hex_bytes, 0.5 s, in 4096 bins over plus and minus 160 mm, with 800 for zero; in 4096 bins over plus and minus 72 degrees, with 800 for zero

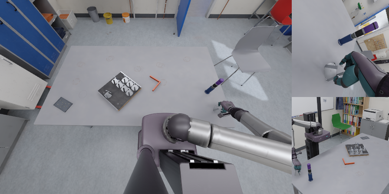R 639 798 257, 30 95 2, -7 0 100, 27, tips 15 17 124, 15 75 125, 6 43 74, -10 40 66, -21 39 59. Base. Camera 850, 0 91 42, 100 0 0

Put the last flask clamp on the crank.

7D781F6FC800800800E9D80A8837E680E7977EB8017FD7C28008007C98038017D1800800800
